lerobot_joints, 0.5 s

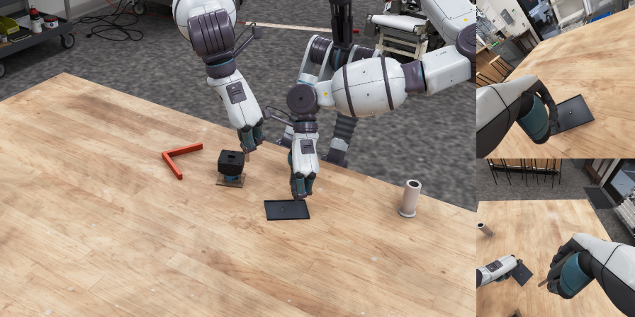R joints 111 -1 -83 38 98 -82 -10, 856 152 1054, -41 -18 -90, 52 76 -38, 26, tips 22 33 153, 33 79 155, 9 79 154. L joints 98 47 -104 110 36 -83 120, 691 219 804, 3 -5 -100, -74 -67 1, 0, tips 24 -51 133, 28 -67 135, 9 -56 78. Torso joints 479. Base. Camera 1772 676 1699, -71 -42 -56, -52 85 3
{"right_j1.pos": 111.2, "right_j2.pos": -1.5, "right_j3.pos": -82.8, "right_j4.pos": 38.3, "right_j5.pos": 97.9, "right_j6.pos": -81.8, "right_j7.pos": -10.0, "right_grip.pos": 21, "right_thumb_x.pos": 21.5, "right_thumb_y.pos": 32.8, "right_thumb_z.pos": 153.4, "right_index_x.pos": 33.0, "right_index_y.pos": 78.9, "right_index_z.pos": 154.7, "right_middle_x.pos": 9.2, "right_middle_y.pos": 78.6, "right_middle_z.pos": 154.3, "left_j1.pos": 98.2, "left_j2.pos": 47.0, "left_j3.pos": -104.4, "left_j4.pos": 110.2, "left_j5.pos": 35.7, "left_j6.pos": -83.3, "left_j7.pos": 119.7, "left_grip.pos": 0, "left_thumb_x.pos": 24.3, "left_thumb_y.pos": -50.9, "left_thumb_z.pos": 132.5, "left_index_x.pos": 27.6, "left_index_y.pos": -66.9, "left_index_z.pos": 134.6, "left_middle_x.pos": 8.6, "left_middle_y.pos": -56.2, "left_middle_z.pos": 78.3, "t1.pos": 479.2, "forward.pos": 0.0, "left.pos": 0.0, "turn_left.pos": 0.0}

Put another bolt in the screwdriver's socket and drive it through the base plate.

{"right_j1.pos": 111.0, "right_j2.pos": -1.5, "right_j3.pos": -82.9, "right_j4.pos": 38.3, "right_j5.pos": 97.9, "right_j6.pos": -81.7, "right_j7.pos": -10.1, "right_grip.pos": 9, "right_thumb_x.pos": 24.7, "right_thumb_y.pos": 65.8, "right_thumb_z.pos": 142.4, "right_index_x.pos": 30.3, "right_index_y.pos": 60.4, "right_index_z.pos": 148.4, "right_middle_x.pos": 7.7, "right_middle_y.pos": 63.7, "right_middle_z.pos": 148.2, "left_j1.pos": 100.7, "left_j2.pos": 48.5, "left_j3.pos": -111.0, "left_j4.pos": 116.9, "left_j5.pos": 14.5, "left_j6.pos": -79.0, "left_j7.pos": 110.6, "left_grip.pos": 0, "left_thumb_x.pos": 24.6, "left_thumb_y.pos": -53.8, "left_thumb_z.pos": 130.9, "left_index_x.pos": 27.7, "left_index_y.pos": -64.1, "left_index_z.pos": 133.1, "left_middle_x.pos": 8.6, "left_middle_y.pos": -55.7, "left_middle_z.pos": 78.6, "t1.pos": 481.1, "forward.pos": 0.1, "left.pos": 0.0, "turn_left.pos": 0.0}
